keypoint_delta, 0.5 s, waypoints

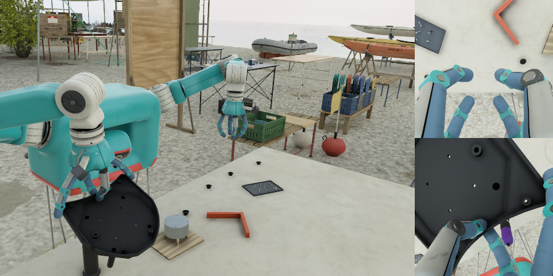R -207 350 646, 4 99 13, -77 -5 64, 0, tips 0 -4 121, 85 0 117, 0 7 122, -85 0 116. L 105 388 1211, 0 100 0, 13 0 -99, 39, tips 0 26 123, 26 0 123, 0 -26 123, -26 0 123. Base. Camera 675, 1 32 95, 100 -5 0

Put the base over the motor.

R519500592531491525522498503t500528474i495500503m500463462r506500503 L502500501498500494496501503t500501500i500500500m500500500r500500500 B500500500
